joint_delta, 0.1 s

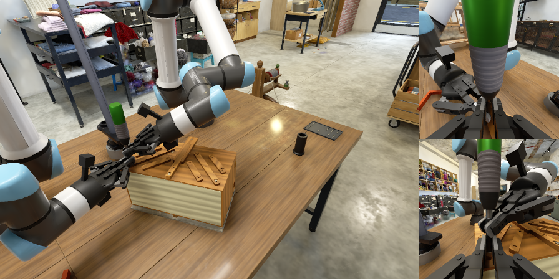R joints -10 6 133 48 25 0, 319 -110 192, -26 97 0, 97 26 0, 9. L joints 25 9 115 104 28 68, 322 -83 227, -51 -74 -43, -82 57 0, 9. Camera 854 -306 619, -58 58 -57, 72 70 -3

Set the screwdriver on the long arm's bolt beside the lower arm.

R501498501504499502491 L501500496492502503515
